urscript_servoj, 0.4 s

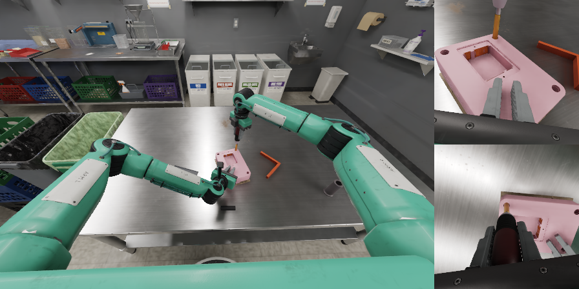R joints 77 23 -78 71 -103 91 106, 713 -132 187, 0 1 -100, -86 -51 -1, 30. L joints 72 14 -120 102 -13 -62 -70, 573 -89 80, 79 -46 -40, -50 -87 0, 14. Torso joints 675. Base. Camera 138 -3 708, 70 -2 -72, -3 -100 0
servoj([1.3376, 0.4003, -1.3689, 1.2321, -1.8049, 1.5864, 1.8457]) # right
rq_move(186) # right
servoj([1.2640, 0.2377, -2.0968, 1.7817, -0.2346, -1.0882, -1.2157]) # left
rq_move(223) # left
set_torso([0.675])
set_base([0.000, 0.000, 0.0000])

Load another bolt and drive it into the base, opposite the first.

servoj([1.3542, 0.4000, -1.3624, 1.2337, -1.7937, 1.6095, 1.8474]) # right
rq_move(233) # right
servoj([1.2627, 0.2370, -2.0986, 1.7791, -0.2310, -1.0860, -1.2165]) # left
set_base([0.000, 0.000, 0.0002])
